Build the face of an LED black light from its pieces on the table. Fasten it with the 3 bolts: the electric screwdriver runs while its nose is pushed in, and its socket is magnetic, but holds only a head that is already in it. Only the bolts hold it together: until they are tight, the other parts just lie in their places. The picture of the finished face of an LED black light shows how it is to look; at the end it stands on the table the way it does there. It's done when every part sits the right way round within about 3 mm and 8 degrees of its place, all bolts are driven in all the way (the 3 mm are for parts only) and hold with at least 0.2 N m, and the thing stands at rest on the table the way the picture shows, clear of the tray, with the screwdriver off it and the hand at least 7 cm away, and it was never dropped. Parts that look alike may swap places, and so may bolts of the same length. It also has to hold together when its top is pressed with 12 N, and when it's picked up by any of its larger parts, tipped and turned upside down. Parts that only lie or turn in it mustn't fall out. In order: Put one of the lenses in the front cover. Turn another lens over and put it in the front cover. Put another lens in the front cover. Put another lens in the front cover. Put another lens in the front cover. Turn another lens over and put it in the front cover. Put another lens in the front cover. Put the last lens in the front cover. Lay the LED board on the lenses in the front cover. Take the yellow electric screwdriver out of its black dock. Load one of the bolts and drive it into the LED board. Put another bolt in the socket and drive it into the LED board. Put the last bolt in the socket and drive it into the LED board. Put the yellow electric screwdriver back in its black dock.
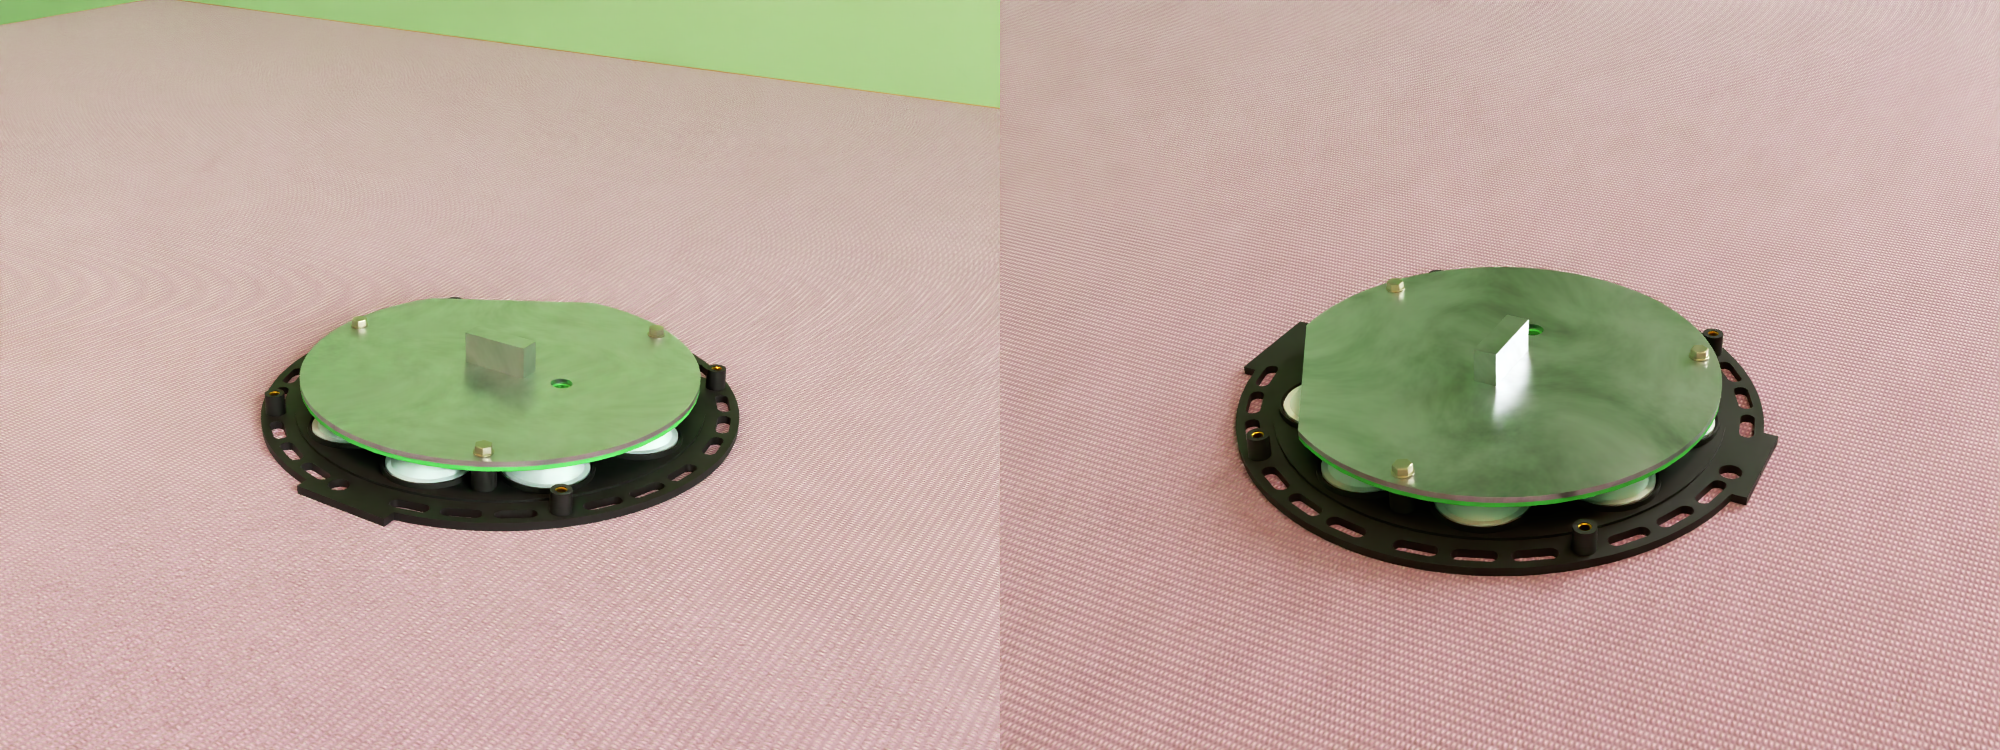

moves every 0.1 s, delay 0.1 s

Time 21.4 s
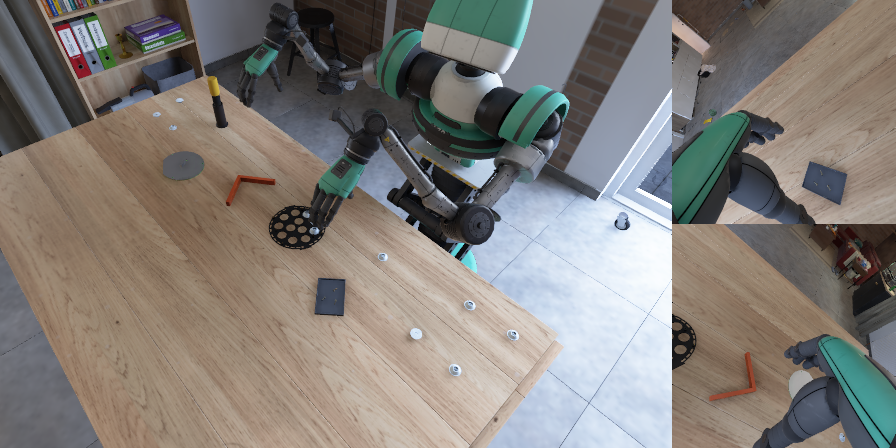C548 R446671533500600500428500431096t515488623i521606624m504606625r487607622l472604602e496688590 L500677428500600500572500570096t515512623i521394624m504394625r487393622l472396602e579683423

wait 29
Li499500500m500513500r500505501
Li497500500m500539491r500528499l501515506
Li495500500m501556468r501560477l505546502
Li495500500m502546454r502559452l507563477
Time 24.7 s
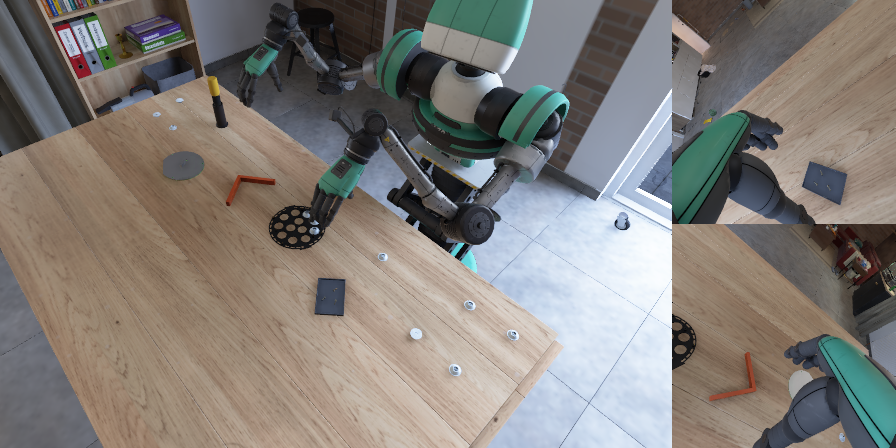C548 R446671533500600500428500431096t515488623i521606624m504606625r487607622l472604602e496688590 L500677428500600500572500570089t515512623i519394624m504422621r487412622l473405606e579683423

Lm502523460r504534448l506547454
Lr502508467l504518458
Ll500500480
Lm500500498r500499497l501500496
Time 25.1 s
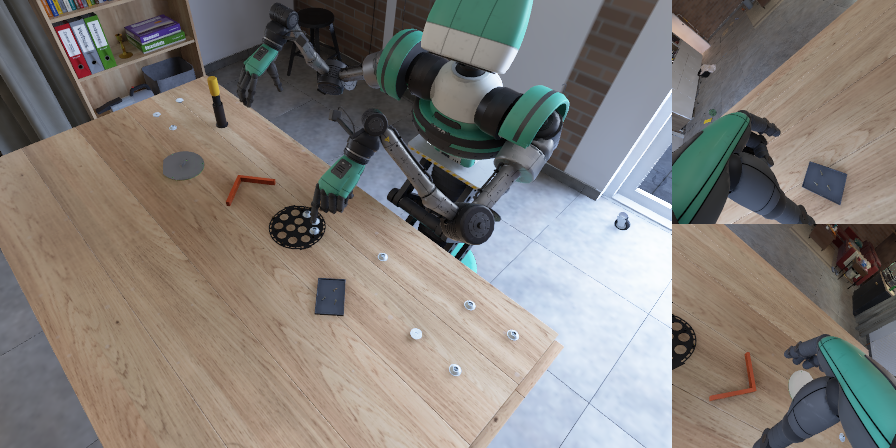C548 R446671533500600500428500431096t515488623i521606624m504606625r487607622l472604602e496688590 L500677428500600500572500570072t515512623i515395624m506457575r490460568l478462564e579683423

Ll501500498
hold
Ll500499497
hold
Ri499500500m500493500r500499500 Ll500500499
Ri497500500m500467494r500480501l501492504
Ri495500500m501445473r501448487l503463506
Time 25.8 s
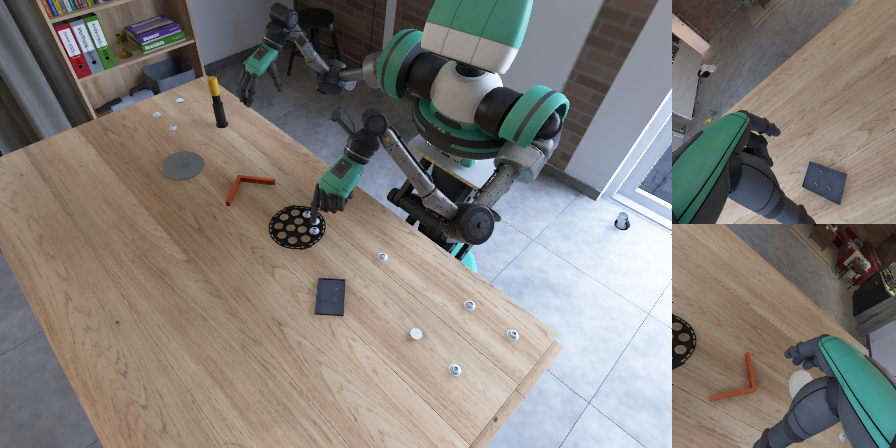C548 R446671533500600500428500431096t515488623i521606624m504602625r487606622l472604602e496688590 L500677428500600500572500570072t515512623i515395624m506456574r490460566l479461559e579683423

Ri495500500m502449457r502437457l507439486
Rm502472461r502458447l506447460
Rm501492478r502486461l505473456
Rm500497492r501499487l501496474
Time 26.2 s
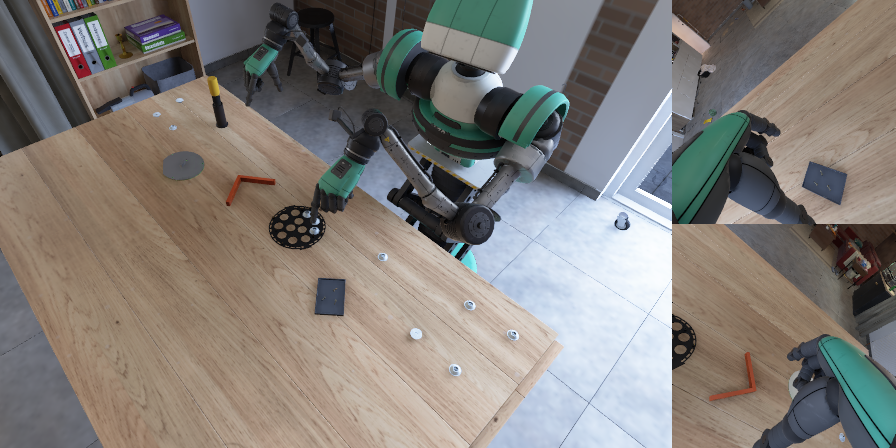C548 R446671533500600500428500431072t515488623i515605624m506544580r490540571l479538572e496688590 L500677428500600500572500570072t515512623i515395624m506456574r490460566l479461560e579683423

Rm500500494r500500498l500500491
Rr500500498
Rr500501497l500500498
Rr500500498l500500498
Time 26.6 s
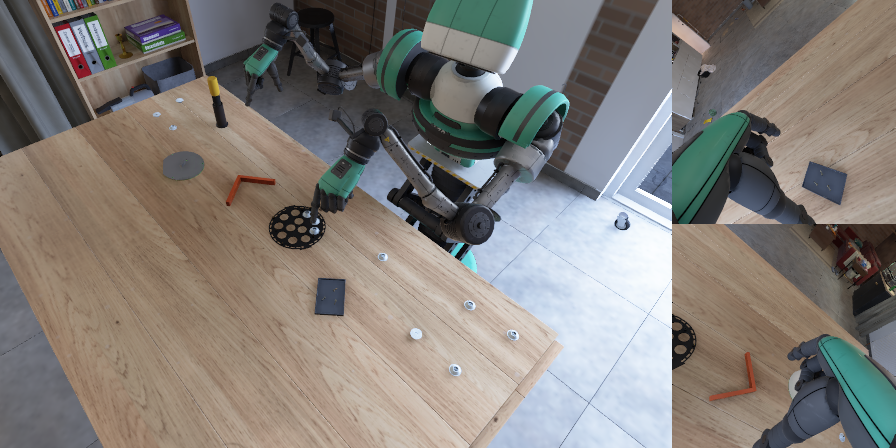C548 R446671533500600500428500431072t515488623i515605624m506544574r490540568l479538563e496688590 L500677428500600500572500570072t515512623i515395624m506456574r490460566l479461560e579683423

Rr500500498
Rr500500499l500500498
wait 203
B499496500
B498487500
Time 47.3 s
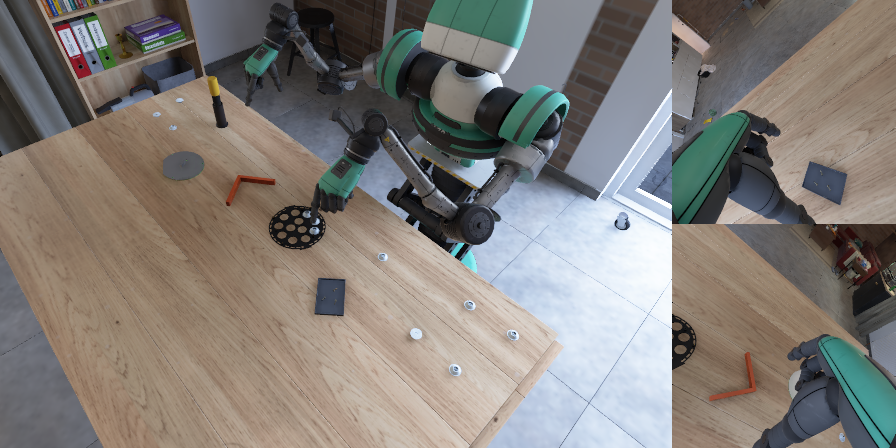C548 R446671533500600500428500431072t515488623i515605624m506544574r490540566l478539560e496688590 L500677428500600500572500570072t515512623i515395624m506456574r490460566l479461560e579683423

B496476500
B494467500
B493462500
B494462500
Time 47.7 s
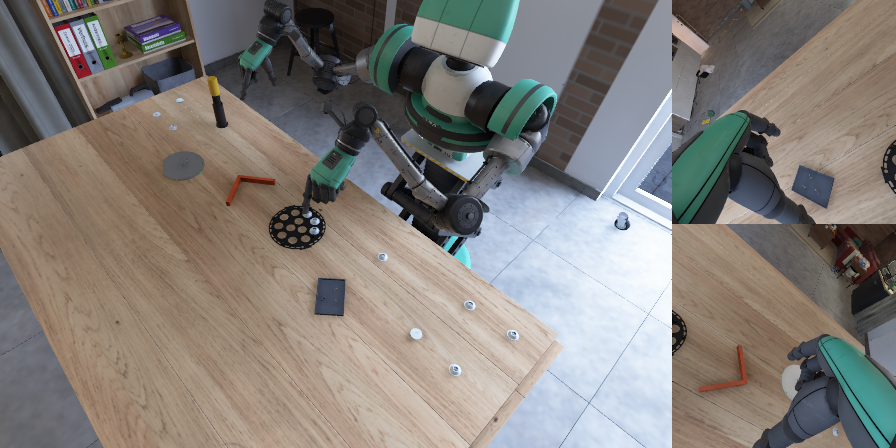C548 R439671544500600500428500431072t515488623i515605624m506544574r490540566l478539560e488688602 L492677439500600500572500570072t515512623i515395624m506456574r490460566l479461560e571683434

B495466500
B496474500
B497485500
hold
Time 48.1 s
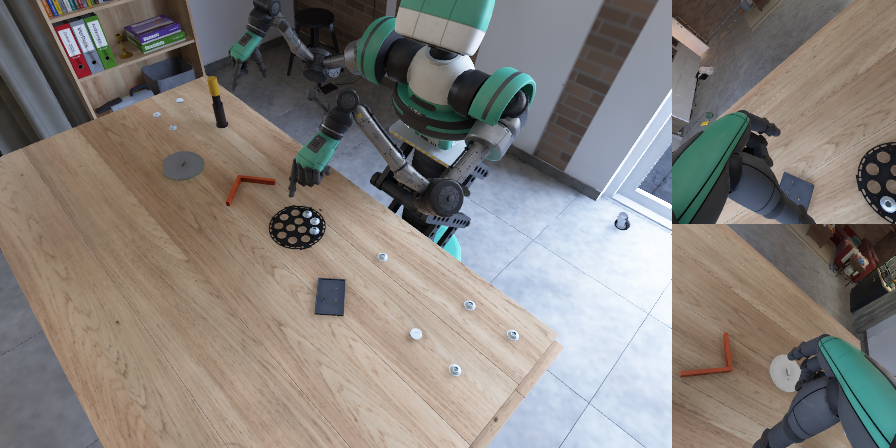C548 R432671554500600500428500431072t515488623i515605624m506544574r490540566l478539560e482688611 L485677449500600500572500570072t515512623i515395624m506456574r490460566l479461560e565683443

hold
hold
hold
hold
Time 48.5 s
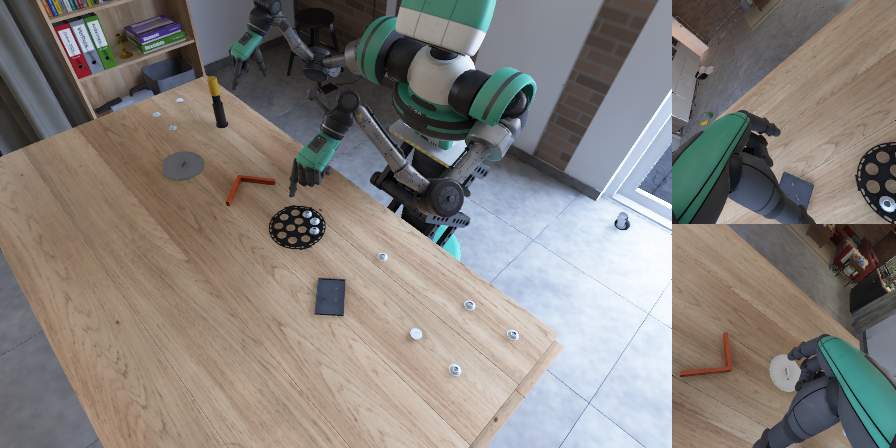C548 R433670553500600500428500431072t515488623i515605624m506544574r490540566l478539560e482688611 L486677448500600500572500570072t515512623i515395624m506456574r490460566l479461560e565683444

hold
hold
R501499499
hold
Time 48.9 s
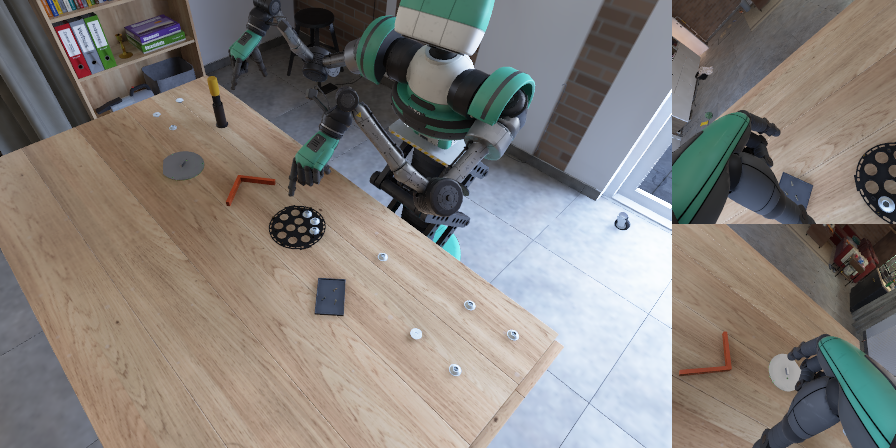C548 R432671554500600500428500431072t515488623i515605624m506544574r490540566l478539560e482688611 L485677449500600500572500570072t515512623i515395624m506456574r490460566l479461560e565683444

hold
hold
hold
hold
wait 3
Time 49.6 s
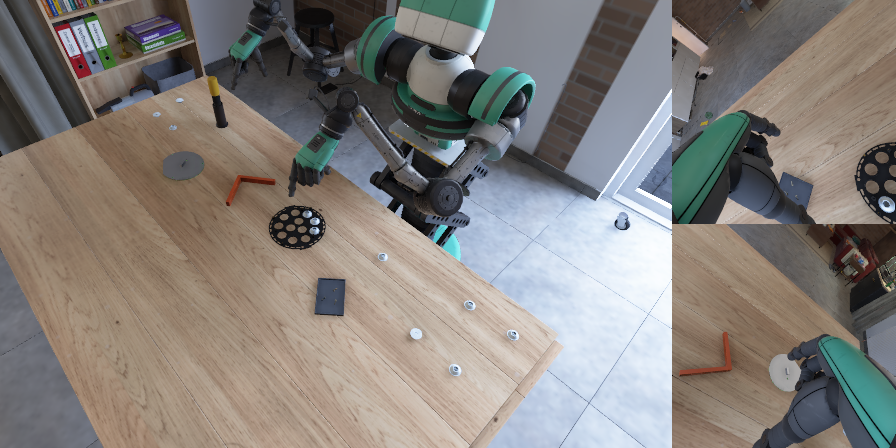C548 R432671554500600500428500431072t515488623i515605624m506544574r490540566l478539560e482688611 L485677449500600500572500570072t515512623i515395624m506456574r490460566l479461560e565683444

hold
L502501500500501500500t500496501i500509502
L507507500500503500500t500491502i500515502e511502492
L513514499500506500500t500489501i500516497e521506486
L522523497500510500500t500488500i500512492
L528531497500514500500t500490496i500510485
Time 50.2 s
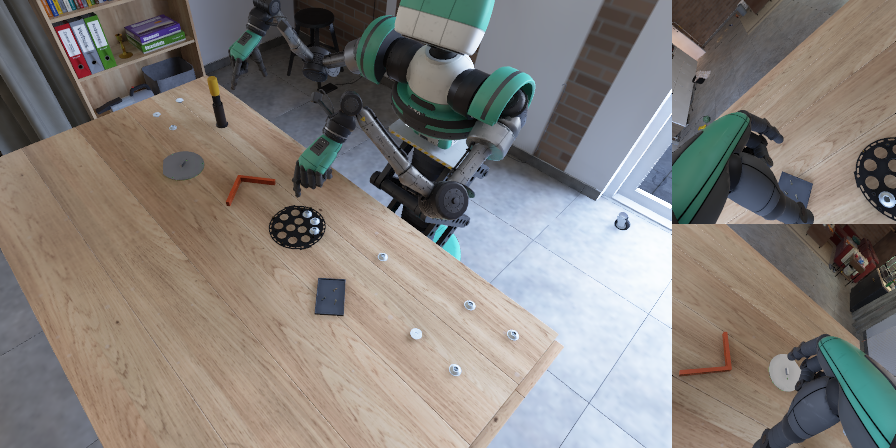C548 R432671554500600500428500431072t515488623i515605624m506544574r490540566l478539560e482688611 L488680449500600500575500566056t515504625i515410625m506456574r490460566l479461560e569684441

L532535497501516500500t500490490i501510486
L533537498501517500500t500488483i500503492
L531536499500518500500t501490486i501503497
L530535499500518500500t500494497i501503498
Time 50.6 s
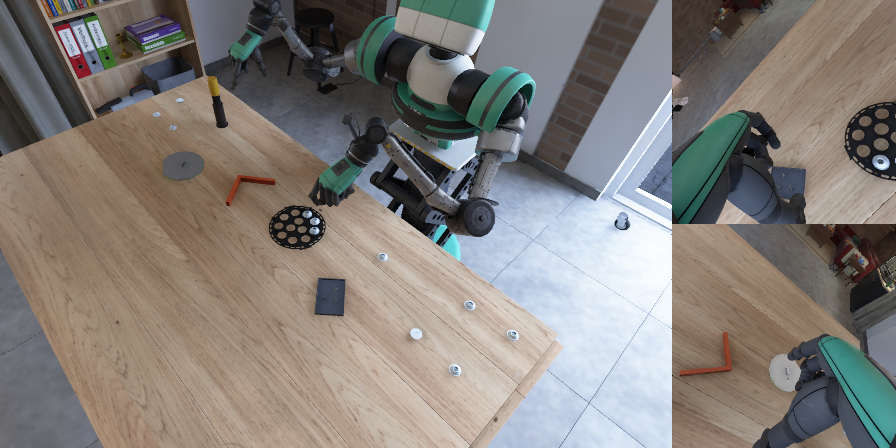C548 R432671554500600500428500431072t515488623i515605624m506544574r490540566l478539560e482688611 L501695448500600500588500547035t516489615i516422609m506456574r490460566l479461560e589696437

L532537499500515499500t500491502i502512496m500500497r500500498l500500498
L534538498501513499500t501483497i503518493r500500497l501500497
L534537498501513500500t501483494m500500497r500500497e556505507
L534536499500514500500t500507497i499491503m500501500r500500499l501500500
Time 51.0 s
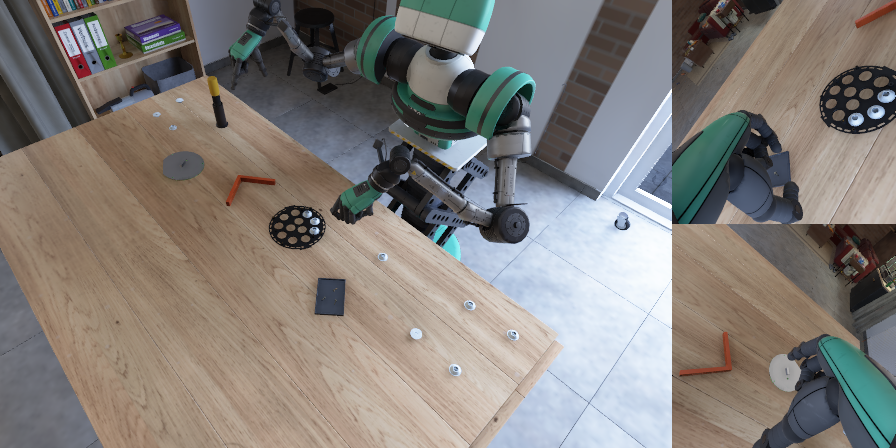C548 R432671554500600500428500431072t515488623i515605624m506544574r490540566l478539560e482688611 L515711447500600500597500525017t516477610i518433605m506456572r490460564l479461558e613701438

L534536499500515500500t499512499m500500502r500500502l500500502
L532536499500516500500
L528534498500515500500i499496501m500499502r500500502l500500502
L522532498501512500500
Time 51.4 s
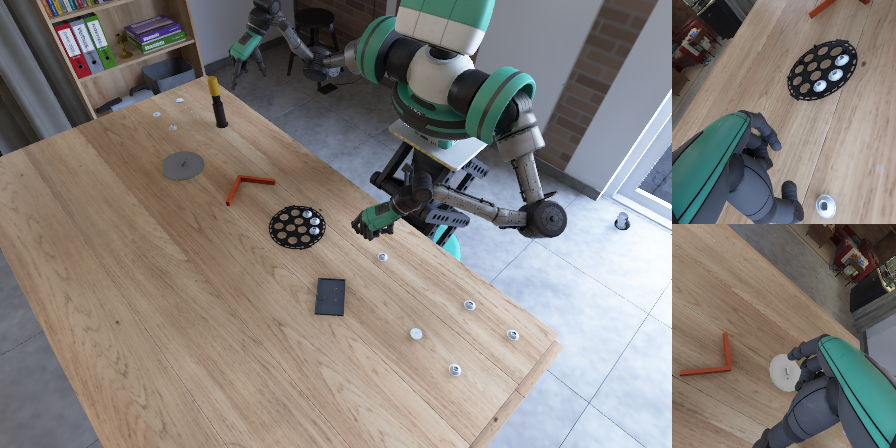C548 R432671554500600500428500431072t515488623i515605624m506544574r490540566l478539560e482688611 L529727447500600499600500502025t516481607i517425607m506457573r490460565l479461559e636698441

L515529498m500500501
L509526499500502499500
L503521500
L500515500
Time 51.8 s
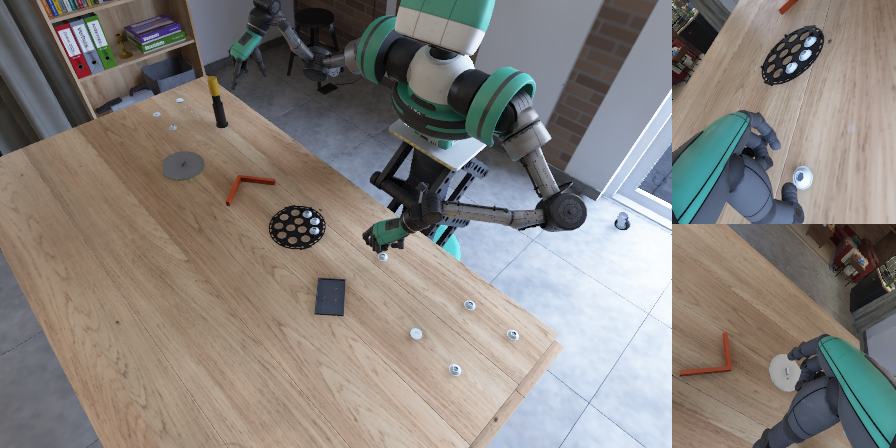C548 R432671554500600500428500431072t515488623i515605624m506544574r490540566l478539560e482688611 L537741447500600500600500491026t516482606i516424608m506456574r490460566l479461560e644694443

L500507500
hold
hold
hold
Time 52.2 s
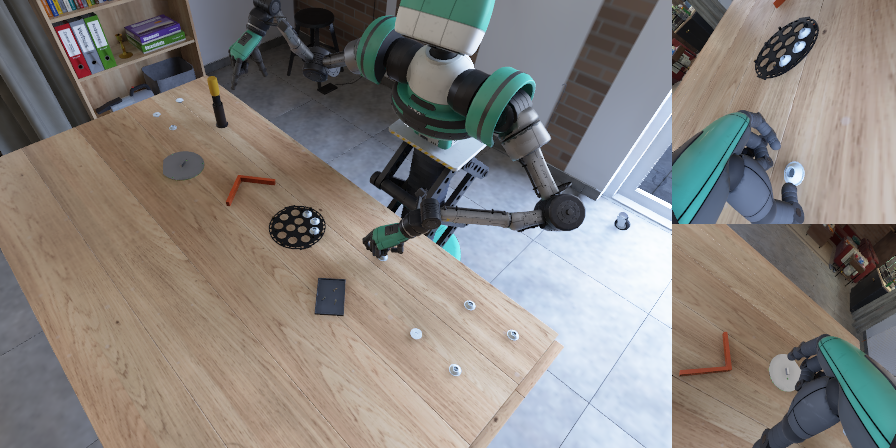C548 R432671554500600500428500431072t515488623i515605624m506544574r490540566l478539560e482688611 L537744447500600500600500491026t516482606i516424608m506456574r490460566l479461560e645695444

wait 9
L500500500
L500505499
L501510498
L502511498
L501509498
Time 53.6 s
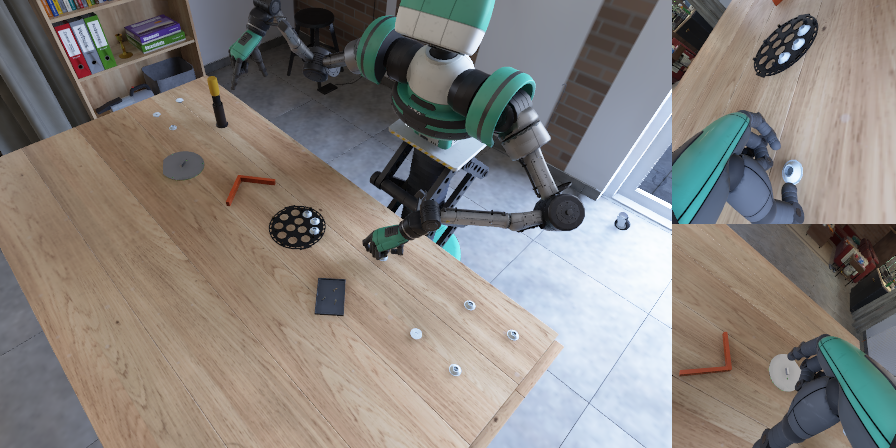C548 R432671554500600500428500431072t515488623i515605624m506544574r490540566l478539560e482688611 L537746446500600500600500491026t516482606i516424608m506456574r490460566l479461560e645695444

L500508499500500501500
L500507500
L500505500
L500501500
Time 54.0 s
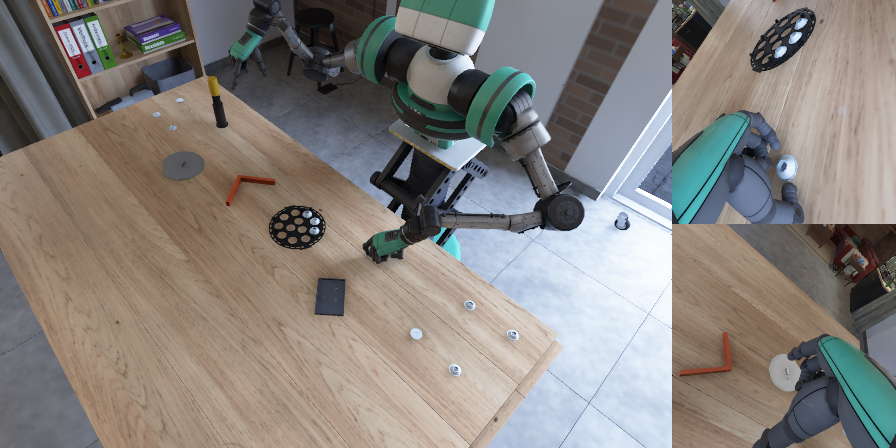C548 R432671554500600500428500431072t515488623i515605624m506544574r490540566l478539560e482688611 L537750446500600500600500491026t516482606i516424608m506456574r490460566l479461560e645696445

hold
hold
L500500500
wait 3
Lt500499500i500501500
Lt500497500i500503499m500500499r500500499l500500499
Lt500496500i500504499m500500497r500500497l500500497
Li501504499l501500497
Lt500497499m500500497r500500497
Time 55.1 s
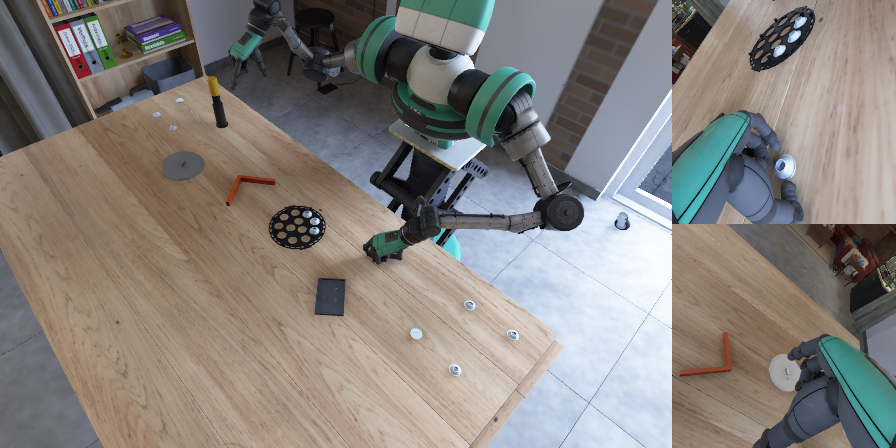C548 R432671554500600500428500431072t515488623i515605624m506544574r490540566l478539560e482688611 L537750446500600500600500491022t516479606i517428607m506456572r490460564l479461558e645696445

L500500500t501498499i500502500m500500497r500500497l501499498
Lm500500497l500500498
Lt501498500i500503500m500500497r500500497l500500498
L500500500t500497500m500500497r500499497l500500498
L500501500t500497500i500503500m500500497l500499498
Li500502500m500499498
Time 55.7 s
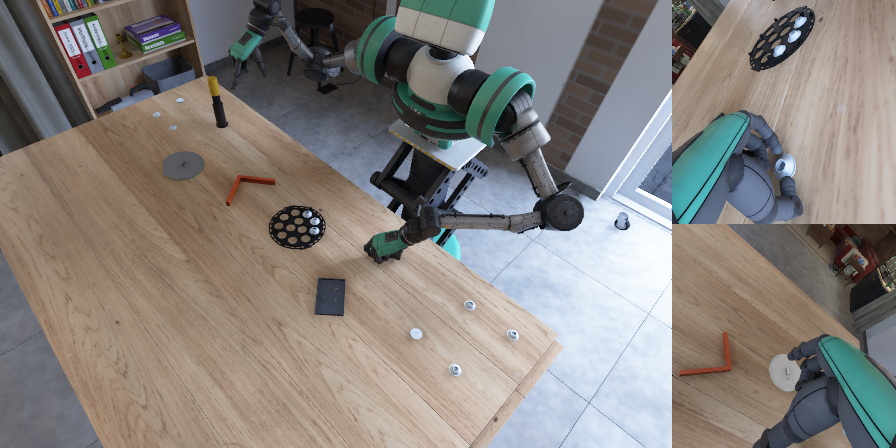C548 R432671554500600500428500431072t515488623i515605624m506544574r490540566l478539560e482688611 L537751446500600500600500491015t517474606i517432607m506456567r490459559l479460554e645696445

Lt500498500i500502500r499499499l500499499
Lt500498500i500502500
Lt500498500i500503500m500500499r500499499
Lt501497500
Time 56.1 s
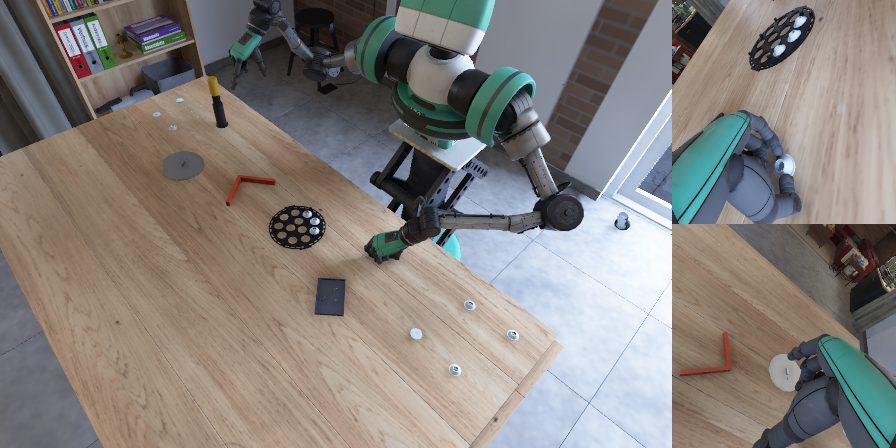C548 R432671554500600500428500431072t515488623i515605624m506544574r490540566l478539560e482688611 L537751446500600500600500491013t517472605i517434607m506455565r490458558l478459553e645696445

Li501504499
hold
Lt501496499
hold
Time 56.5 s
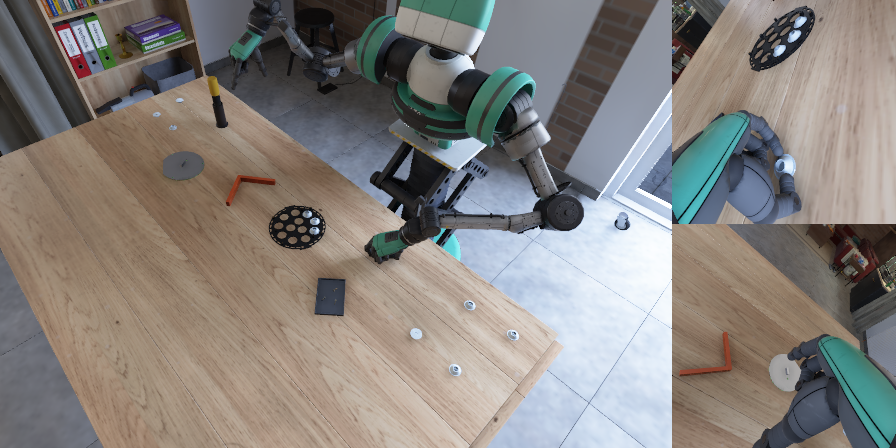C548 R432671554500600500428500431072t515488623i515605624m506544574r490540566l478539560e482688611 L537751446500600500600500491012t517472606i518434608m506455564r490458557l478459552e645696445

hold
hold
Le500496497
hold
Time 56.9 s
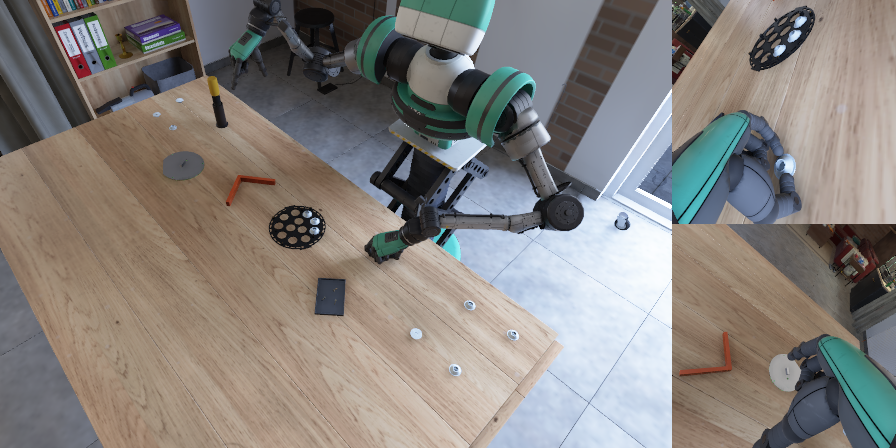C548 R432671554500600500428500431072t515488623i515605624m506544574r490540566l478539560e482688611 L537751446500600500600500491012t517472606i518434608m506455564r490458557l478459552e645696445

hold
hold
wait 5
L500499500
L500492501
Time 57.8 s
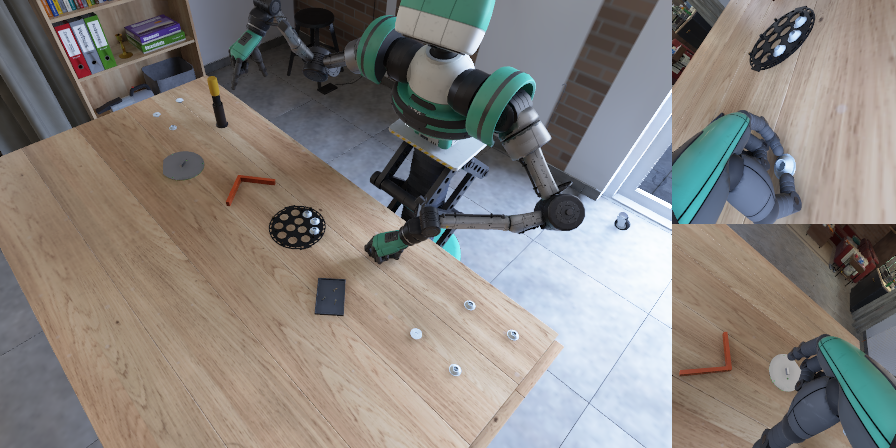C548 R432671554500600500428500431072t515488623i515605624m506544574r490540566l478539560e482688611 L537751446499600500600500491012t517472606i518434608m506455564r490458557l478459552e645695444

L496482502
L486474505
L475473510i500504498
L463481514500501500500
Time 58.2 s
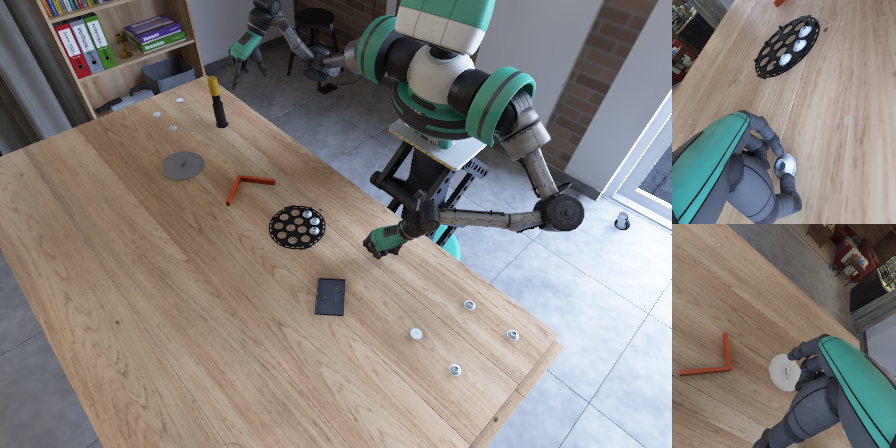C548 R432670554500600500428500431072t515488623i515605624m506544574r490540566l478539560e482688611 L534744447499600500600501491012t518472606i518434608m506455564r490458557l478459552e643696443

L455491517500502500500
L453497518500503500500t500496499
L453499519500502500500
L453499519500502500500
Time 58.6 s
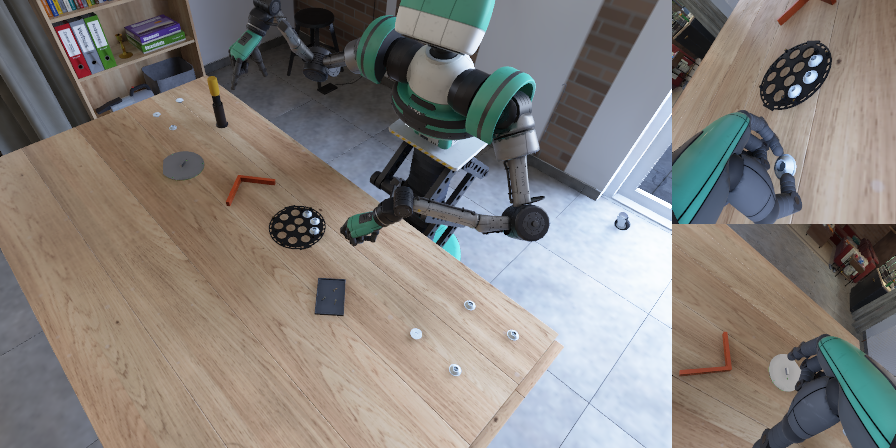C548 R432671554500600500428500431072t515488623i515605624m506544574r490540566l478539560e482688611 L516739453500600500599500488012t518472606i517434607m506455564r490458557l478459552e623705444

L453499520500502500500
L453499519500502501500
L452499519500502501500
L453500519
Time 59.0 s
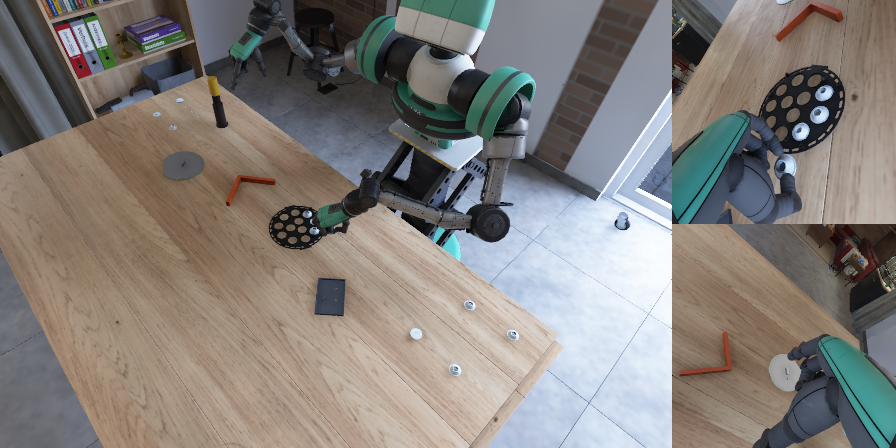C548 R432671554500600500428500431072t515488623i515605624m506544574r490540566l478539560e482688611 L493739462501600500599499485012t517472607i517434607m506455564r490458557l478459552e595709448

L454500518500501501500
L456501517500502501500
L460503515
L471511512500501501500t500498499i500502500
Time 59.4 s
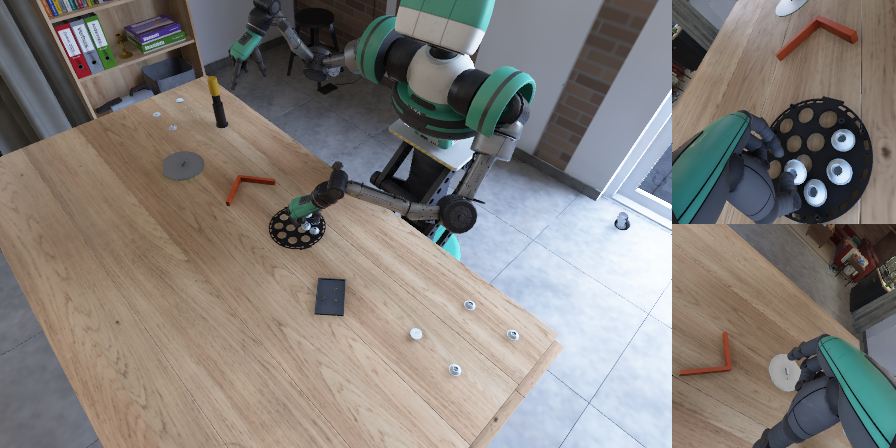C548 R432671554500600500428500431072t515488623i515605624m506544574r490540566l478539560e482688611 L473739470501600500598499482007t518469606i518437606m506455564r490458557l478459552e576706455

L503499499500500500500
Lt500499500
Lt500498500i500502500
Li500502500
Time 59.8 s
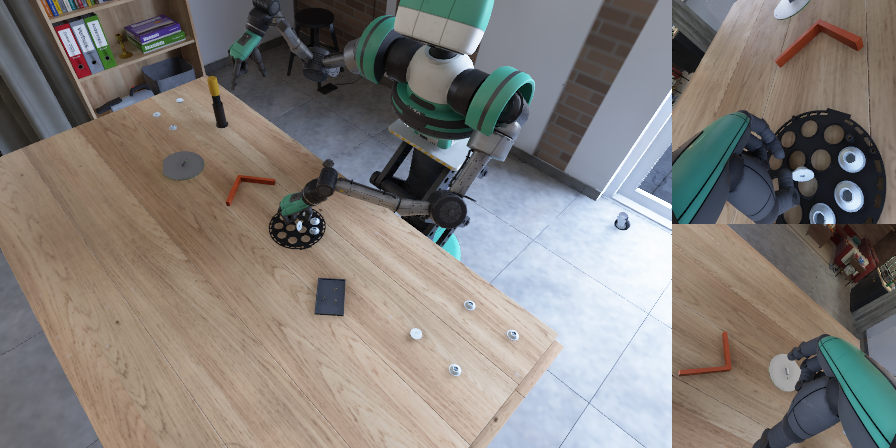C548 R432670554500600500428500431072t515488623i515605624m506544574r490540566l478539560e482688611 L472739471501600500598499481005t518467605i518439606m506455564r490458557l478459552e577706455

Lt500498500i500502500
Lt500502502i500498502m500501509r500502508l501502506
hold
Lt500503501l500501505
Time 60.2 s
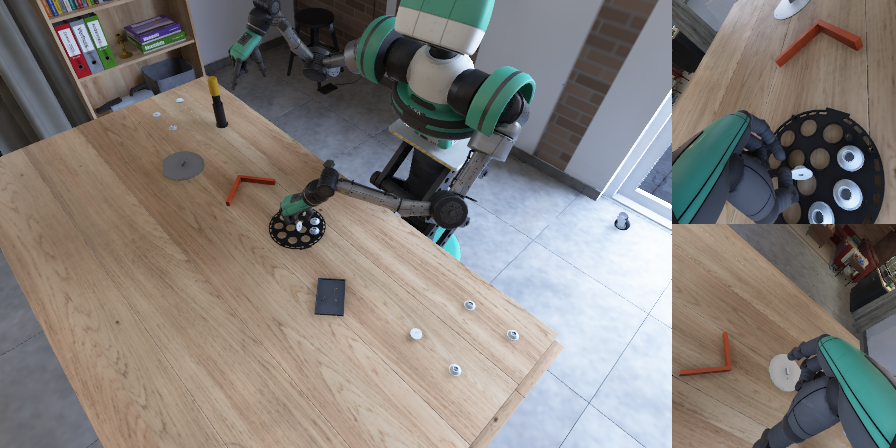C548 R432671554500600500428500431072t515488623i515605624m506544574r490540566l478539560e482688611 L472739471501600500598499482003t518466606i518439607m506457569r490460561l479461555e577706455

Lt500501500l500500502
Lm500500502r500500501l500500502
Ll500500501
Lm500500501
hold
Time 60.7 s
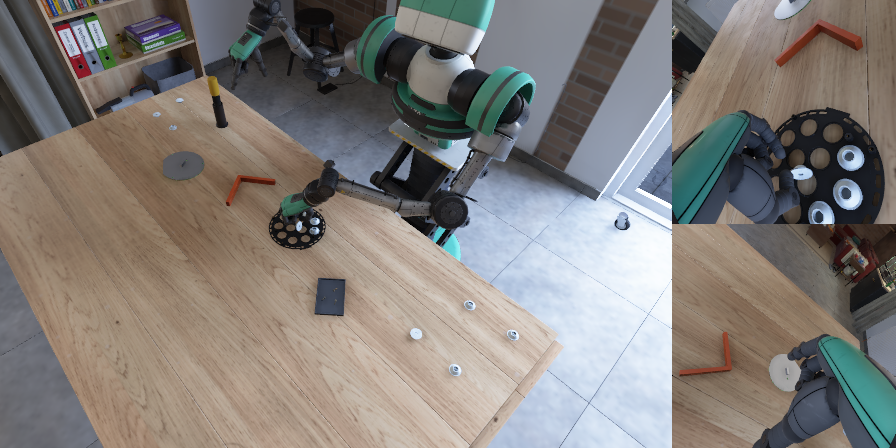C548 R432671554500600500428500431072t515488623i515605624m506544574r490540566l478539560e482688611 L472739470501600500598499482006t518468606i518438608m506457574r490460566l479461560e577706455

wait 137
Rt500502501i500494502 L501499500
R502503495t500507502i500487502e502498504 L501493499
R505508489499499499500t500512501i500484498e504496508 L502485498t500502500i499498500
R509514481498497498500t500513501i500488496e506495511 L509477493500497500500
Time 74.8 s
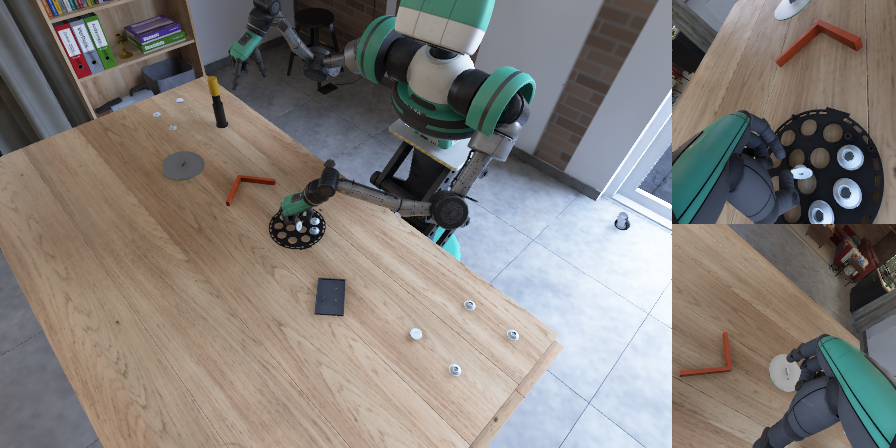C548 R432671553500600500428500431067t515490624i515599626m506544574r490540566l478539560e482687612 L472738470501600500598499482006t518468606i518438608m506457574r490460566l479461559e577706454

R513520473498496497500i500491489e506497509 L517474486500492500500
R515524468497496496500i501490485 L526477477500487500500t500504500i500496500
R516526464496495496500i501490487 L533483470500484500500t500502500i500499500
R517527463496494496500t500500497i500497493 L537486467500483500500t499506501i499494499
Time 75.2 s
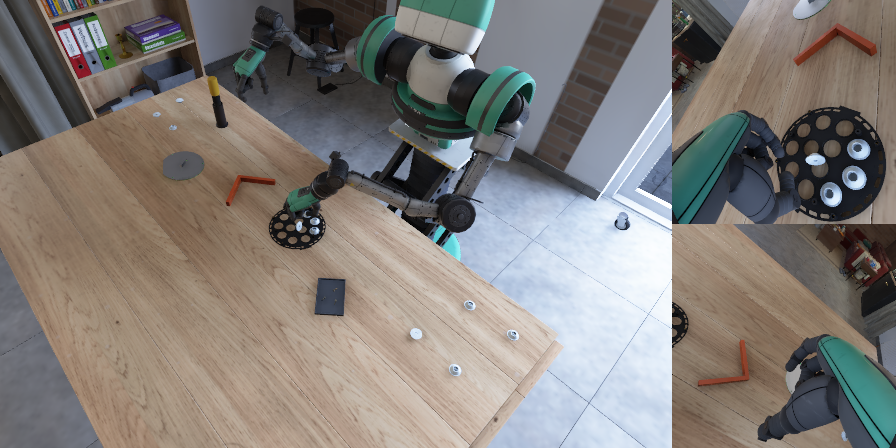C548 R438679542504600497432501427044t515504626i515581615m506544574r490540566l478539560e484687615 L479728465501600500600500493009t518470606i518435608m506457574r490460566l479461559e582705450

R517526463496494495500t500505493i500498498 L537487466500483499500t500501500i500499500
R516526463496495495500t500510485 L537487466500484499500t499507501i499494500
R515527464496495495500t500511484 L537487466500484499500t500502499i500499500
R516527464496495496500t500509492i500498500 L538487466500485499500t499507500i499493500
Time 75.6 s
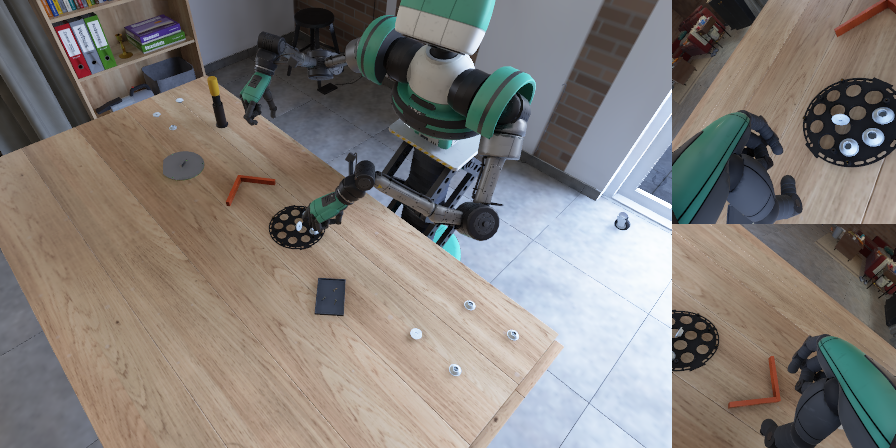C548 R445691526512599493438502421036t516510618i516576608m506544574r490540566l478539560e484689612 L495722450500600501598500518016t517475607i517431608m506457574r490460566l479461559e597707445

R517528464496495496500t500506503i501492498m500500498r500500498l501501498 L538488466500486499500
R517528464497496497500t501512502i502486495m500500497r500500497l501500497 L536488467500485499500
R517529464497496497500t501513499i502487495m500500497r500500497l501500497 L535489468499483499500
R517528464497496497500t500495496i499507502m500500502r500500502l500500501 L534489468499482500500
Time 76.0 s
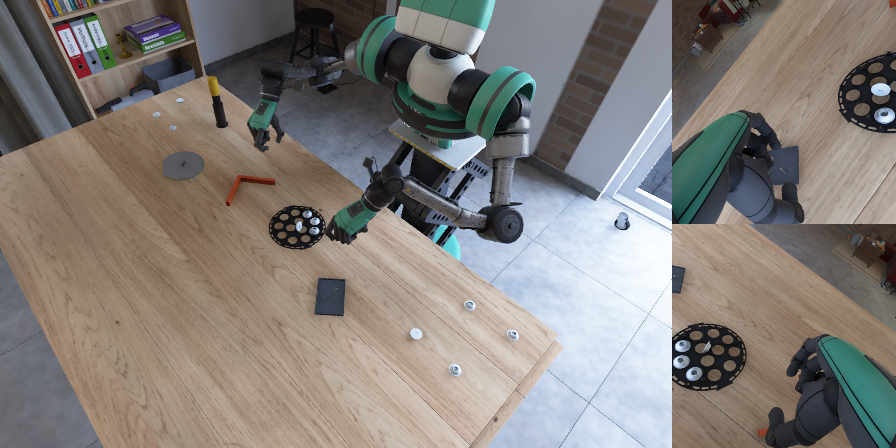C548 R453703510519598490444502417021t516521613i517568605m506544572r490540564l479539558e483693607 L511717436500600501592500539026t516481607i516425608m506457574r490460566l479461559e610705442

R516527463497496497500t500492495m500500502r500500502l500500502 L534490468500482500500
R516527462496496497500m500500502 L536489467500481499500
R516529462496496497500m500500501r500500501 L537487466500481499500
R516529463497496496500 L535487468500483499500
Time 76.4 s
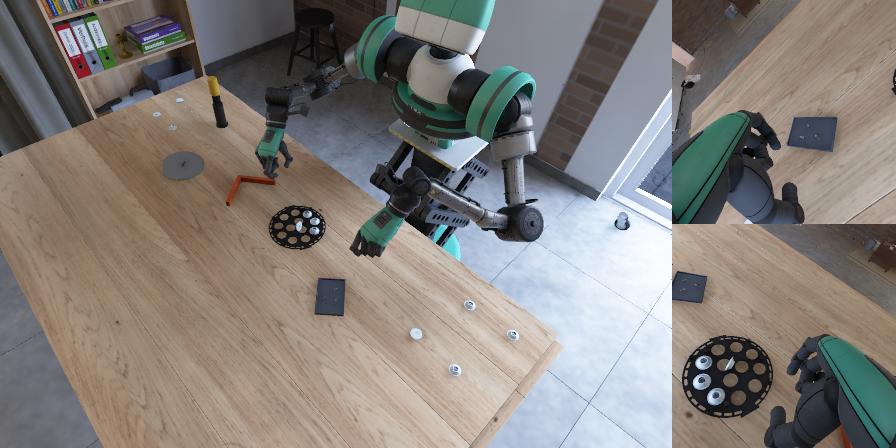C548 R462717492525596487451502413026t516518607i516575607m506544573r490540565l479539559e484702594 L529711420500600500575500566026t516482607i516424608m506457574r490460566l479461559e624702440

R515528463497495496500 L530489472500486499500
R514528466496495497500 L522492479500489500500
R511527471496496497500 L515495486500492500500
R507525479 L508497493499496499500
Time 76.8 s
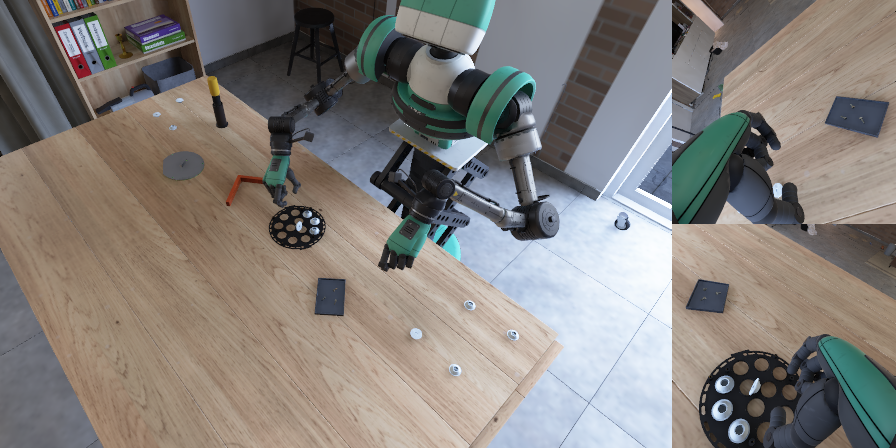C548 R469730477532593485457501410027t516518607i516575607m506544574r490540566l479539559e487708583 L540707410499600500561500579026t516482607i516424608m506457574r490460566l479461559e630699440

R504524487499499499500
R502521494
R500517498
R500510500
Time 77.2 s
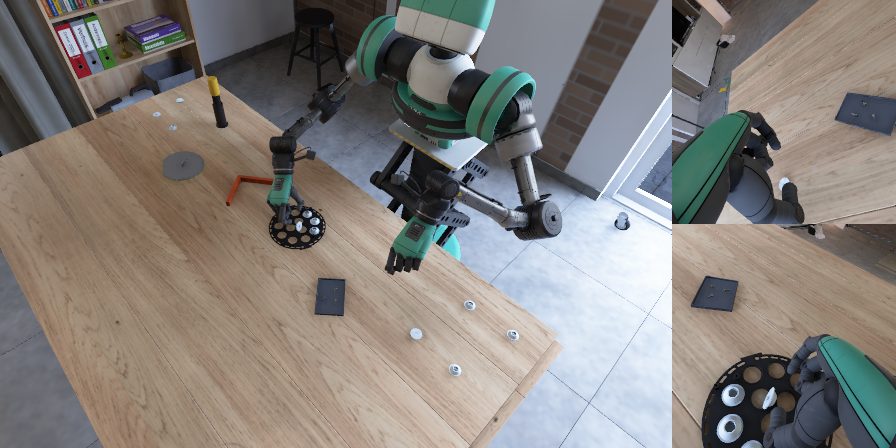C548 R471739472534593485459500409027t516518607i516575607m506544574r490540566l479539559e489711581 L542706409500600499559500581026t516482607i516424608m506457574r490460566l479461559e630699440

hold
hold
hold
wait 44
R501502500
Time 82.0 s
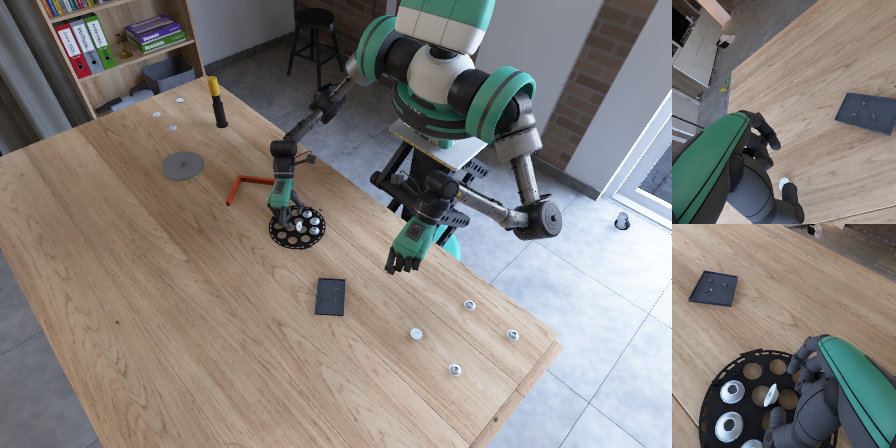C548 R471741472534593485459500409027t516518607i516575607m506544574r490540566l479539559e490711581 L542707409500600499559500580026t516482607i516424608m506457574r490460566l479461559e630699440

R503507499
R504511498t500501500
R504511498500500501500
R503509499i500499500
